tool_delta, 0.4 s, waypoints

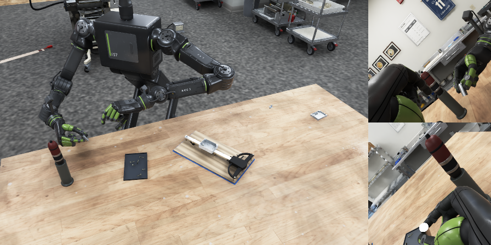R -403 782 887, 98 18 -13, -14 7 -99, 4, tips 15 33 124, 16 58 125, 6 45 64, -10 42 58, -22 41 52. L -282 722 901, -53 78 -34, 74 62 26, 29, tips 15 -17 124, 15 -79 125, 6 -43 74, -10 -40 65, -21 -39 59. Base. Camera 907, 0 62 79, 100 -1 0

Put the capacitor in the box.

R521486537518520490496t501507498i501492497m500500500r500500500l501499501 L531483519521496525495t500498500i500504500m500500500r500500500l500499500 B500500500
